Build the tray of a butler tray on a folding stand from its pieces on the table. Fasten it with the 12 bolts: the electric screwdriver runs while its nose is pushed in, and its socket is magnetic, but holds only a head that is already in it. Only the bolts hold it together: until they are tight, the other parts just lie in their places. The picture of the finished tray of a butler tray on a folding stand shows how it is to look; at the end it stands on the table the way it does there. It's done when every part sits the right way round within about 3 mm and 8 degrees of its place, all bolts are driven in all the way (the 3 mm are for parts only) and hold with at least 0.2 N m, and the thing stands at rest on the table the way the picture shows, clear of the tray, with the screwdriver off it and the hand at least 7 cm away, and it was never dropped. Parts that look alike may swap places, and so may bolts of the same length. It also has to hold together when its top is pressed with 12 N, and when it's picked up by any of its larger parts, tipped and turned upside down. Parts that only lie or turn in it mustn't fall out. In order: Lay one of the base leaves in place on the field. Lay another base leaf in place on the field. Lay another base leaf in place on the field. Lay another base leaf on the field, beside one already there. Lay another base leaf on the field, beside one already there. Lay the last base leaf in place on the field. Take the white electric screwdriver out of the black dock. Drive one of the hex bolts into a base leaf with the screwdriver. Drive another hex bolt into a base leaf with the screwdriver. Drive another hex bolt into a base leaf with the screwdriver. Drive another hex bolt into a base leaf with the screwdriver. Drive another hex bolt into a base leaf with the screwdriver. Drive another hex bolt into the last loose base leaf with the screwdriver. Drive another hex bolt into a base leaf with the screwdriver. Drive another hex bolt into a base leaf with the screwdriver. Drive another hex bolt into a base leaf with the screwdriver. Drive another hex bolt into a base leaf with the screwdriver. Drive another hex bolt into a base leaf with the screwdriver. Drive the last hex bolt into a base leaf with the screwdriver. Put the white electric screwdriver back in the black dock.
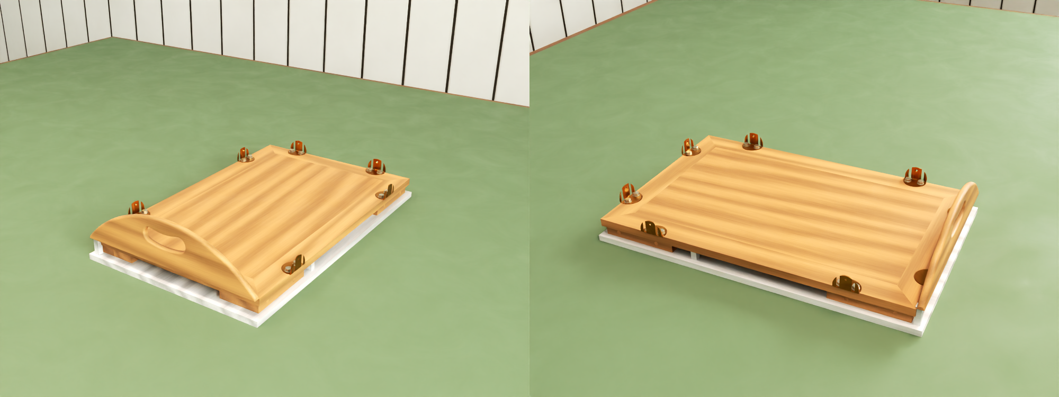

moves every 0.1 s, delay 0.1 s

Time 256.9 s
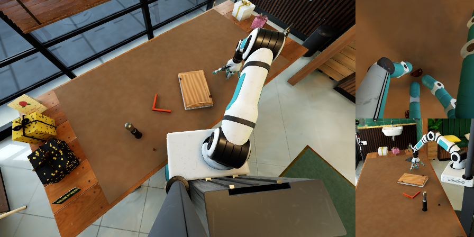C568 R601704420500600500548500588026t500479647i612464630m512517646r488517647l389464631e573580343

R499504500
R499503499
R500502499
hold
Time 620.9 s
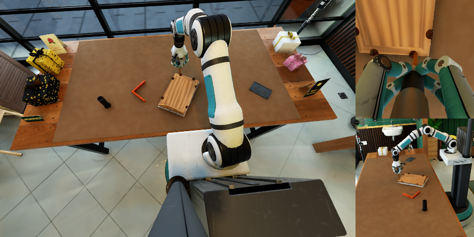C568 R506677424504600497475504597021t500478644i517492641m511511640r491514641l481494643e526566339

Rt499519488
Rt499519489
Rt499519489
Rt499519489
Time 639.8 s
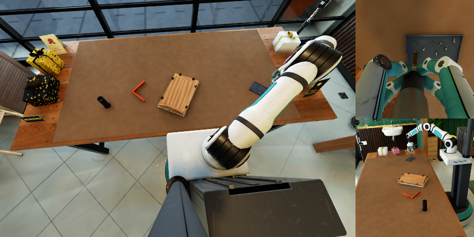C568 R669681385502600496492504600021t500478644i517493641m510512640r489513642l481493643e601576322

R502500501500469499500t499519489
R502499500500469500500t499519489
R502499500500469500500t499519489
R502500500501469500500t499519489
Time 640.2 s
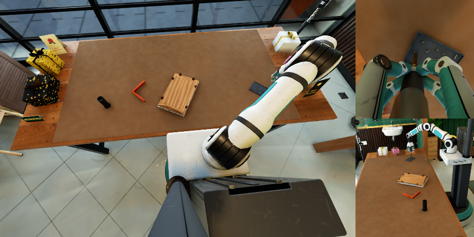C568 R670681385504600497448505585021t500478644i517493641m510512640r489513642l481493643e601576322

R502500500501469500500t499519489
R502500500500469500500t499519489
R503499500500469499500t499519489
R503500501500469499500t499519489
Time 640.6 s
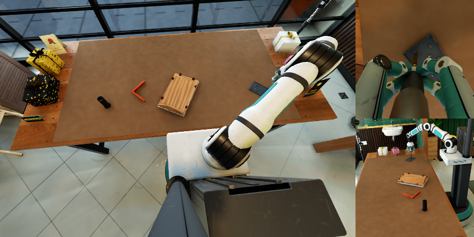C568 R672681386505600500414504552021t500478644i517493641m510512640r489513642l481493643e602576322

R503500501500469500500t499519488
R503499501501469500500t499519488
R503499500501469500500
R503499500500469500500t499519489
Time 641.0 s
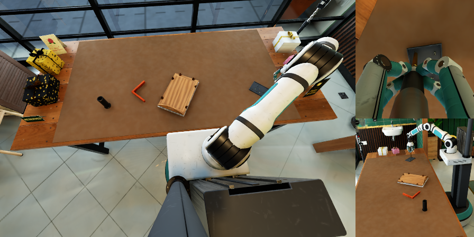C568 R673681387504600502400504507021t500478643i517493641m510512640r489513642l481493643e603577322

R503498500500469500500t499519489
R503498499501469500500t499519489
R503498499501473500500i476506482
R504498500500485499500
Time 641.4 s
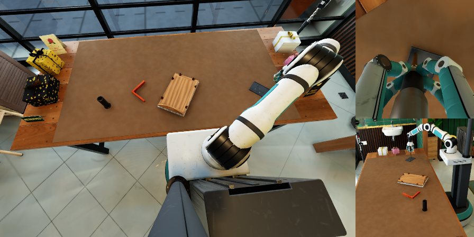C568 R675681387502600504407503463021t500478644i517493641m510512640r489513642l481493643e604578321

R505498501
R505498500t499519489
R504498499501500500500t499519489
Rt499519489
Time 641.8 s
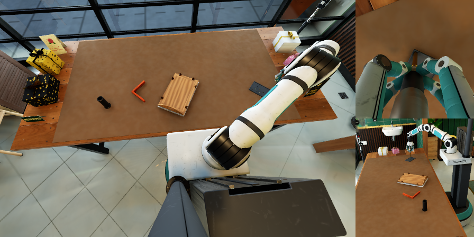C568 R677681387502600504409504459021t500478644i517493641m510512640r489513642l481493643e605580321

Rt499519489
R499496500t499519489
R499493500t499519489
R499491499t499519489
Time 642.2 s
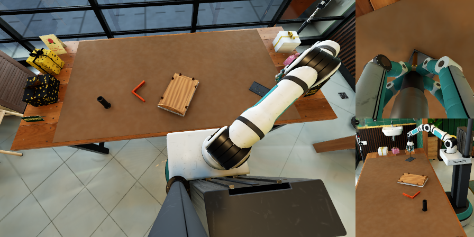C568 R677680388502600504409504459021t500478644i517493641m510512640r489513642l481493643e605580321

R496492500498500498500t499519488
R490495505494501493500t499519488
R484499511490502488500
R481502513488502484500t499519489
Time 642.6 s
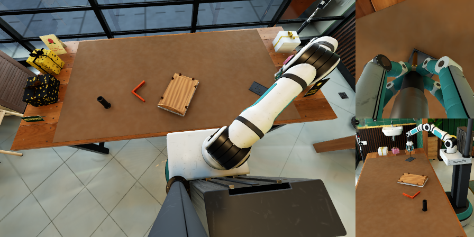C568 R674679390512599496409509460021t500478643i517493641m510512640r489513642l481493643e600578325

R480503511488501483500t499519489
R479504509489500482500t499519489
R479506508490499481500t499519489
R478508507491498480500
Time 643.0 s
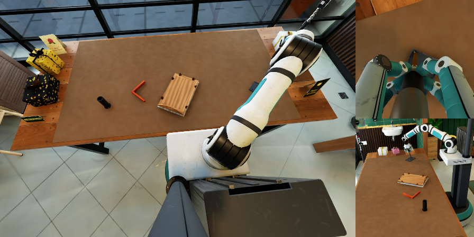C568 R666681394537590479413526457021t500478644i517493641m510512640r489513642l481493643e591578332

R477510504492496479500
R477512501494495478500
R478512498496493479500
R480512495498491481500
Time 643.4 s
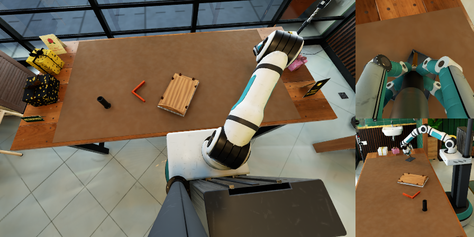C568 R658686395565572475429547448021t500478644i517493641m510512640r489513642l481493643e581578338

R483511491501490482500t499519489
R485509487503488484500t499519489
R487508485505487487500t499519489l527504481
R489508483507487490500t499519489
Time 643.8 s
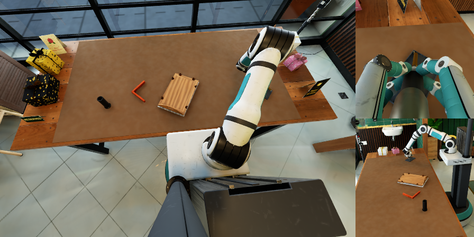C568 R652691390585553494455565439021t500478644i517493641m510512640r489513642l481493643e576575339

R492507482509487492500t499519489
R495503483511487496500t499519489
R496501485511490500500t499519489
R497499491507495501500t499519489
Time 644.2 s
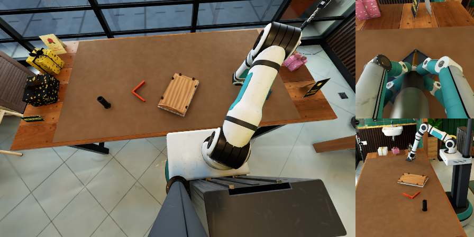C568 R650693385587548514468575443021t500478644i517493641m510512640r489513642l481493643e577570336

R499499497502498500500t499519489
R500498500t499519489l527505481
Rt499519489
Rt499519489m489483486
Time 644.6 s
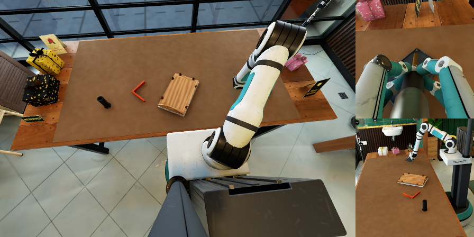C568 R650693384586548517469576444021t500478644i517493641m510512640r489513642l481493643e578570336

Rt499519489
Rt499519489
Rt499519489
Rt499519489
Rt499519489
Rt499519489
Rt499519489
Rt499519489
Rt499519489
Rt499519489
Rt499519489
Rt499519489
Rt499519489
Rt499519489
Rt499519489r512482486
Rt499519489
Rt499519489
Rt499519489
Rt499519489
Rt499519489
Rt499519489
Rt499519489
Rt499519489
Rt499519489
Rt499519489
Rt499519489
Rt499519489
Rt499519489
Rt499519489m488484486
Rt499519489
Rt499519489
Rt499519489
Rt499519489i476505483
R501500501497500500500t499519489
R503501503492499500500t499519489
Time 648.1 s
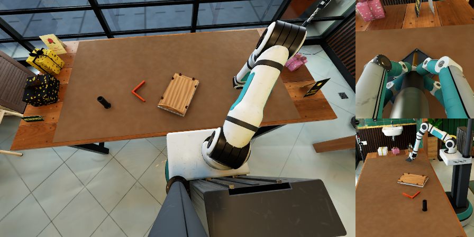C568 R650693384586548516469575442021t500478644i517493641m510512640r489513642l481493643e578570336

R505501504490499499500t499519489
R505501503490499499500t499519489
R504501502493500500500t499519489
R504500500t499519489
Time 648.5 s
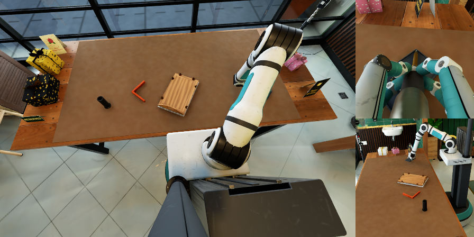C568 R652694386587549510470567432021t500478644i517493641m510512640r489513642l481493643e578573337

Rt499519489i476506483
R500499499t499519489
Rt499519489
Rt499519489
Rt499519489
Rt499519489
Rt499519489
Rt499519489
Rt499519489
Rt499519489
Rt499519489
Rt499519489
Rt499519489
Rt499519489
Rt499519489
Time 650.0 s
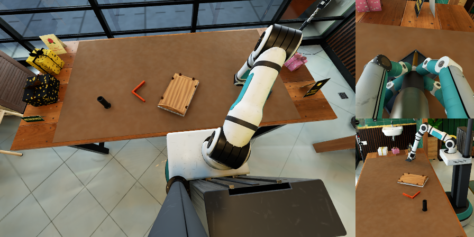C568 R653695386587549510470567432021t500478644i517493641m510512640r489513642l481493643e578573337

Rt499519489
Rt499519489
Rt499519489
Rt499519489r511481485
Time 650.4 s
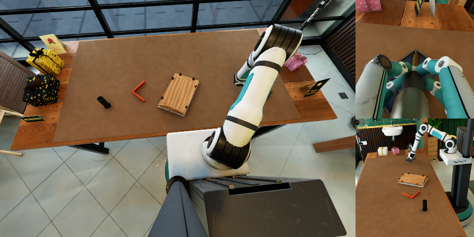C568 R653694386587549510470567432021t500478644i517493641m510512640r489513642l481493643e578573337

R501499499t499519489
R502500500t499519489
R502501500t499519489
R501501500t499519489
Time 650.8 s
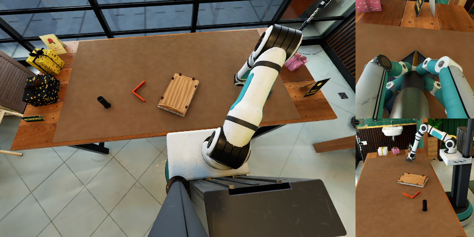C568 R654695386587549510470567432021t500478644i517493641m510512640r489513642l481493643e579574338

R501501499t499519489m489484486
R502501499t499519489
R502500499493496500500t499519489
R502500499484490500500t499519489
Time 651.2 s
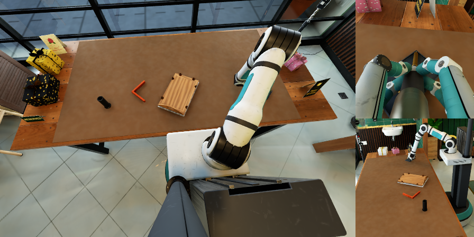C568 R654695386587548510471566431021t500478644i517493641m510512640r489513642l481493643e579575338

R502499499480488500500t499519489
R503499499478487500500t499519489
R502500498478487500500t499519489
R502500498478488500500t499519489
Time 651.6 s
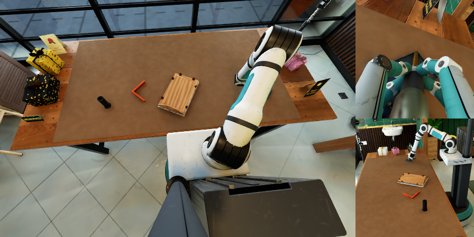C568 R655695386586549510487542410021t500478644i517493641m510512640r489513642l481493643e580574337

R501500498484491501500t499519489
R501500499t499519489
R502499499t499519489
R502498499t499519489
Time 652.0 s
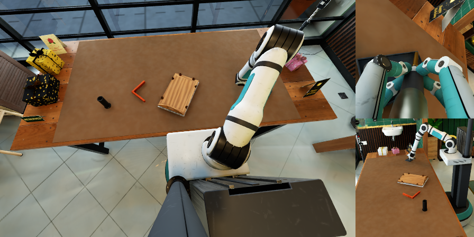C568 R655695386586551510496525403021t500478644i517493641m510512640r489513642l481493643e580573337

R502497499500500501500t499519489
R502497499t499519489
R499496499t499519489
R497496499t499519489
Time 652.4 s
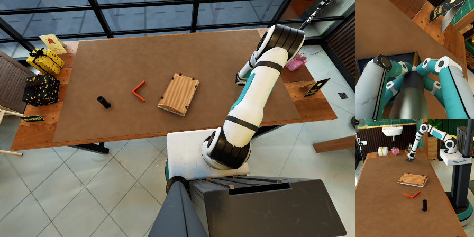C568 R655694386585551510496525403021t500478644i517493641m510512640r489513642l481493643e579572336

R493496499t499519489
R491497499t499519489m489484487
R491497499t499519489
R492497499t499519489
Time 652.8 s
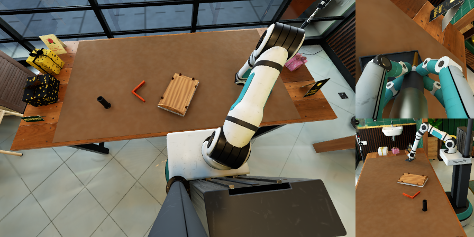C568 R652694386585551510496525403021t500478644i517493641m510512640r489513642l481493643e578571337

R494497499t499519489
Rt499519489r512482485
Rt499519489
Rt499519489
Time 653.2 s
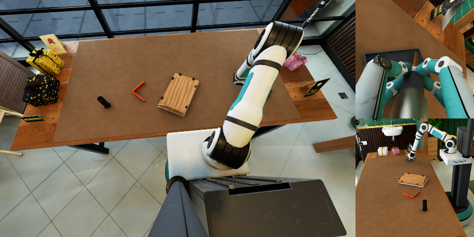C568 R650693386585551510496525403021t500478644i517493641m510512640r489513642l481493643e577571337

Rt499519489
Rt499519489
Rt499519489
Rt499519489
Rt499519489
Rt499519489
Rt499519489
Rt499519489
Rt499519489
Rt499519489
Rt499519489
Rt499519489
Rt499519489
Rt499519489
Rt499519489
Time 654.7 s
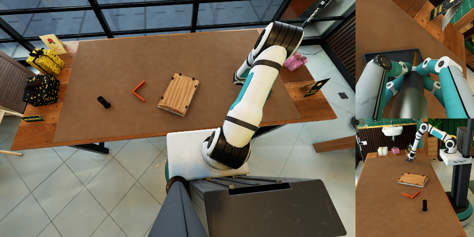C568 R650693386585551510496525403021t500478644i517493641m510512640r489513642l481493643e577571337

Rt499519489
Rt499519489
Rt499519489
Rt499519489r512481485
Rt499519489
Rt499519489
Rt499519489
Rt499519489
Rt499519489
Rt499519489
Rt499519489
Rt499519489
Rt499519489
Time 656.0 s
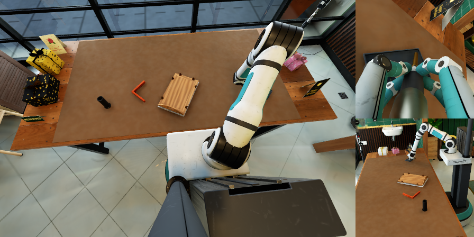C568 R650693386585551510496525403021t500478644i517493641m510512640r489513642l481493643e577571337

Rt499519489
Rt499519489
Rt499519489i477506484
Rt499519489
Rt499519489
Rt499519489
Rt499519489
Rt499519489
Rt499519489
Rt499519489
Rt499519489
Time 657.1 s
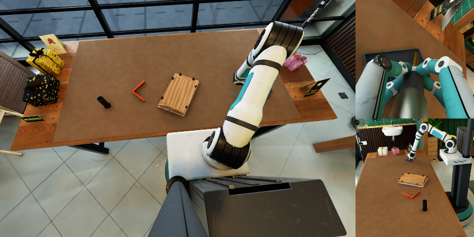C568 R650693386585551510496525403021t500478644i517493641m510512640r489513642l481493643e577571337

Rt499519489
Rt499519489
Rt499519489
Rt499519489
Rt499519489
Rt499519489
R500497499t499519489
R500488499501500500500t499519489
R497478499502500500500t499519489
R485470501504501501500t499519489
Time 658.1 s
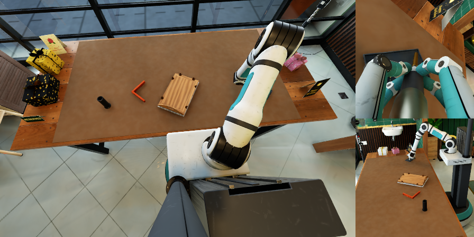C568 R650690386585551510496526403021t500478644i517493641m510512640r489513642l481493643e576567335

R471468503506503502500t499519489
R459473505506504503500t499519489
R452481506506504505500t499519489
R449487507506504506500t499519489l527505480
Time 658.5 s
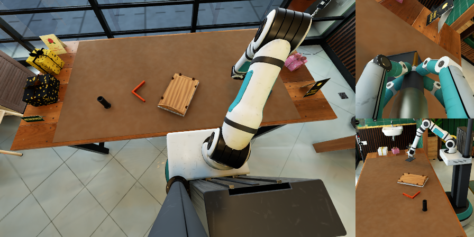C568 R636679388584553511491533406021t500478644i517493641m510512640r489513642l481493643e565557331

R449489507506505506500t499519489
R451492507505505506500t499519489
R454493507505505507500t499519489
R454495507506505507500t499519489
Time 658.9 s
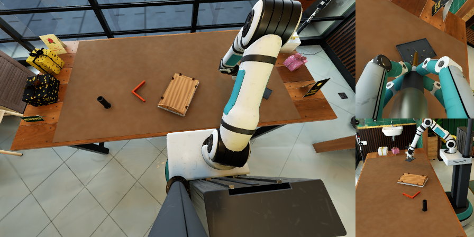C568 R615675391580559510482540410021t500478644i517493641m510512640r489513642l481493643e554552329

R451495508506505507500t499519489
R450495507506505508500t499519489
R451495506506505508500t499519489
R452495506506506508500t499519489
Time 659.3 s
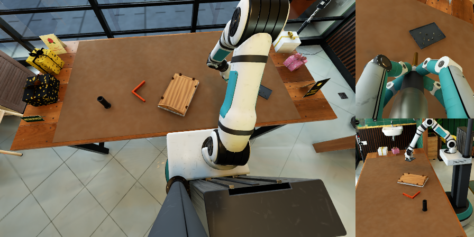C568 R594673395574567511471546416021t500478644i517493641m510512640r489513642l481493643e545549327

R453496506506506509500t499519489
R454495506506506509500t499519489
R454494506506507510500t499519489m489484488r513481484
R454493507506507510500t499519489
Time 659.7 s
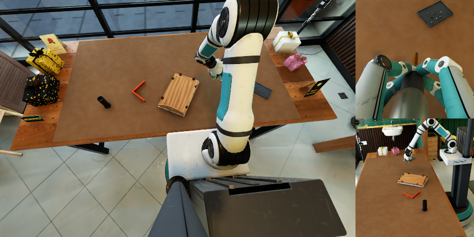C568 R573672397567574511458549424021t500478644i517493641m510512640r489513642l481493643e538547325

R455492507506507511500t499519489
R456492506506508511500t499519489m489484487
R457493505506508511500t499519489
R457494506505508512500t499519489
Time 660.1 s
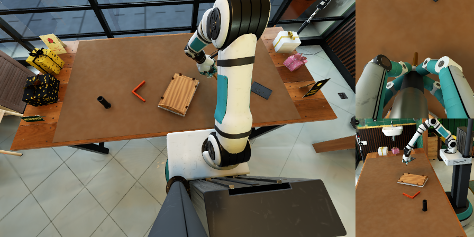C568 R553669400556582511442548434021t500478644i517493641m510512641r489513642l481493643e532546322

R458493507504508512500t499519489
R458493508504509512500t499519489
R457493508504509513500t499519489
R459492507503509513500t499519489
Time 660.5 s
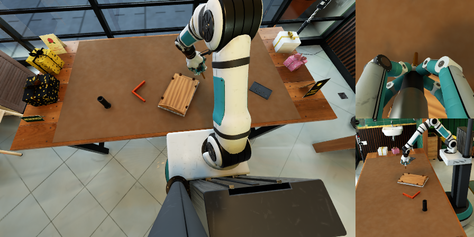C568 R531667404541591510425539447021t500478644i517493641m510512641r489513642l481493643e529546321

R462491506503509513500t499519489
R463493507503509513500t499519489
R462495508502509513500t499519489
R462497508501510513500t499519489
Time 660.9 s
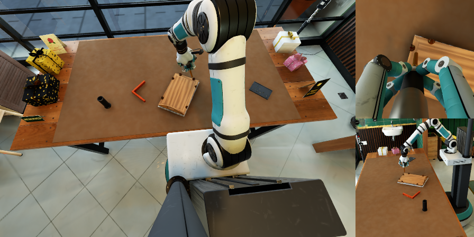C568 R516665407527596509414528458021t500478644i517493641m510512641r489513642l481493643e526547322

R462499508500510513500t499519489
R465500507500508513500t499519489
R469501507500507511500t499519489
R476504505499506508500t499519489
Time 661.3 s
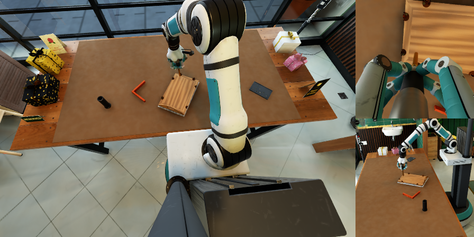C568 R499665410510599507405512470021t500478644i517493641m510512641r489513642l481493643e523550324

R483506504499504506500t499519489
R490507502t499519489
R496507501499500501500t499519489
R499504500t499519489r512481484
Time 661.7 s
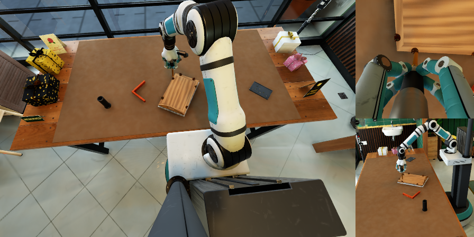C568 R492669412504600505403505475021t500478644i517493641m510512641r489513642l481493643e521554327

Rt499519489
R501498499t499519489
Rt499519489
Rt499519489
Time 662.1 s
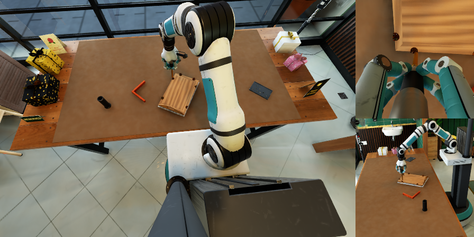C568 R492670412504600505403505475021t500478644i517493641m510512641r489513642l481493643e521554328

Rt499519489
Rt499519489
Rt499519489
Rt499519489
Rt499519489
Rt499519489
Rt499519489
Rt499519489
Rt499519489
Rt499519489
Rt499519489
Rt499519489
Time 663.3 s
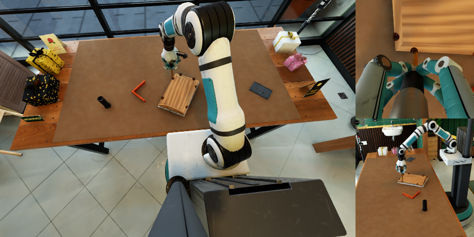C568 R492670412504600505403505475021t500478644i517493641m510512641r489513642l481493643e521554328

Rt499519489
Rt499519489
Rt499519489
Rt499519489
Rt499519489
Rt499519489
Rt499519489
Rt499519489
Rt499519489
Rt499519489
Rt499519489
R502498501t499519489
R506498505t499519489i478506485
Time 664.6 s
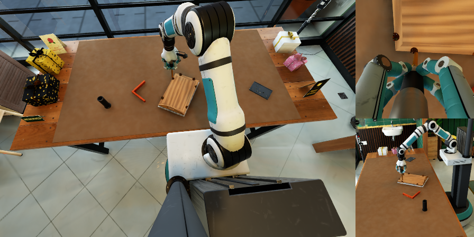C568 R492670412504600505403505475021t500478644i517493641m510512641r489513642l481493643e521554328

R508499508t499519489
R506502505t499519489
R502505501t499519489
R501505499t499519489
